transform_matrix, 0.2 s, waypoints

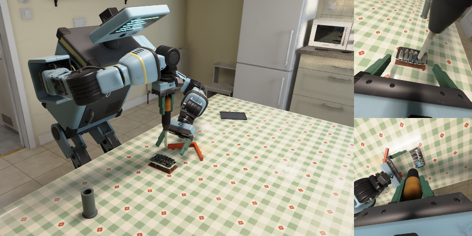R 486 -54 999, -1 0 -100, -13 -99 0, 34. L 495 -38 824, 4 -83 -56, -100 -5 0, 110. Base. Camera 1109 -866 1429, -52 74 -41, 81 59 3
right matrix: 0.991 -0.133 -0.007 0.486 -0.133 -0.991 0.002 -0.054 -0.007 -0.001 -1.000 0.999; gripper: 0.034
left matrix: 0.028 -0.999 0.042 0.495 -0.558 -0.051 -0.828 -0.038 0.829 0.000 -0.559 0.824; gripper: 0.110
base: 0.000 0.000 0.000

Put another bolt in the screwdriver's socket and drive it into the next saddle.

right matrix: 1.000 0.023 -0.007 0.484 0.023 -1.000 0.001 -0.064 -0.007 -0.001 -1.000 0.998; gripper: 0.000
left matrix: 0.024 -0.999 0.045 0.496 -0.535 -0.051 -0.844 -0.056 0.845 -0.004 -0.535 0.820
